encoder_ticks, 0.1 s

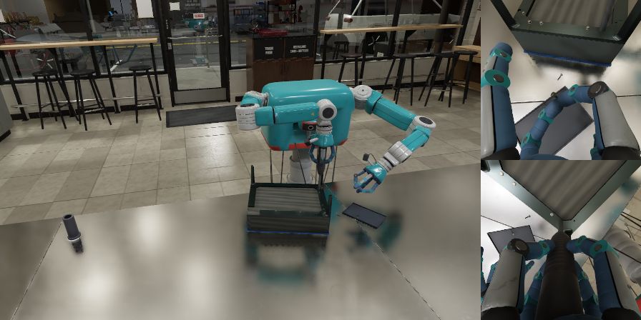R joints 93 38 -68 100 98 -94 -80, 422 -68 219, -1 1 -100, -95 32 1, 25, tips 0 -19 122, 18 0 122, 0 20 122, -19 0 122. L joints 61 48 -60 95 -77 48 -94, 495 63 114, 6 -75 -65, -76 -46 46, 0, tips 0 5 110, 75 0 122, 0 -6 111, -83 0 119. Torso joints 389. Base. Camera 1484 -544 793, -89 12 -45, 15 99 -3
3107,2482,1276,3186,3162,976,1142,25,0,-19,122,18,0,122,0,20,122,-19,0,122,2741,2589,1365,3126,1175,2597,983,0,0,5,110,75,0,122,0,-6,111,-83,0,119,389,0,0,2048

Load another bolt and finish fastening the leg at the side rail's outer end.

3100,2480,1270,3186,3157,981,1141,10,-1,7,105,-15,4,99,-2,-16,95,15,4,98,2717,2587,1390,3130,1186,2594,868,0,0,1,108,76,0,122,0,1,106,-84,0,118,389,0,0,2048
